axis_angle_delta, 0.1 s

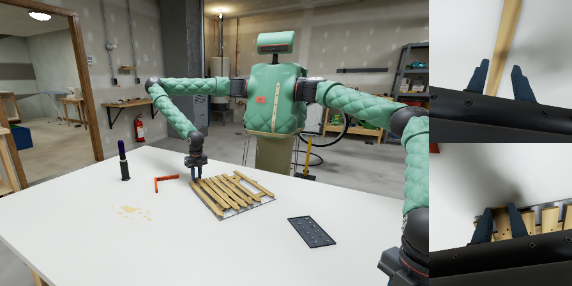R 630 -222 31, 1 0 -100, -86 51 -1, 26. L 973 540 55, 0 0 -100, 65 76 0, 38. Base. Camera 1445 339 539, -83 -46 -31, -48 87 0

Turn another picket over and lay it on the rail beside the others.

right position: -0.1 -0.1 -0.4; rotation: 0.97 -0.23 0.10 0.1; gripper: 0.0
base: 0.0 0.0 0.0
